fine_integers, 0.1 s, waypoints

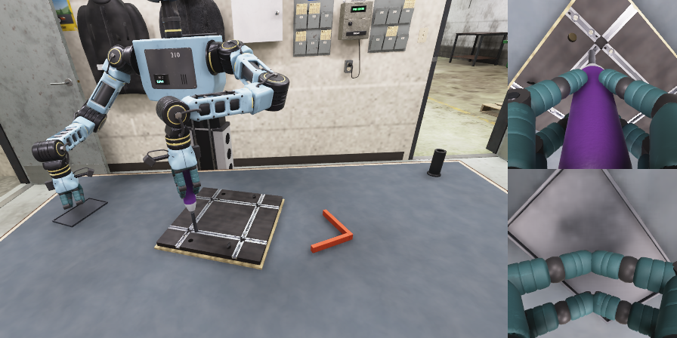R 472 -250 22, -4 4 -100, 71 71 0, 0, tips 19 -6 108, 19 5 107, -19 5 107, -19 -5 107. L 502 228 166, 0 0 -100, -75 -66 0, 8, tips 19 13 130, 19 -12 129, -19 -10 129, -19 11 129. Base. Camera 1052 589 548, -85 -26 -46, -27 96 -5
47189,-25004,2215,-11807,-28595,-344,0,1857,-550,10767,1857,492,10725,-1857,545,10710,-1857,-492,10716,50219,22801,16607,28627,-12886,-25,813,1860,1263,12960,1857,-1170,12886,-1857,-1008,12870,-1857,1087,12873,0,0,0

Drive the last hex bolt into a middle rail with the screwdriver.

47150,-24964,2649,-11660,-28594,-247,0,1857,4,10337,1857,-372,10050,-1857,-254,10076,-1857,312,10080,50201,22778,16280,28565,-12815,-40,0,1698,252,12562,2157,765,11908,-1457,591,12072,-1457,-707,11993,-3,16,0
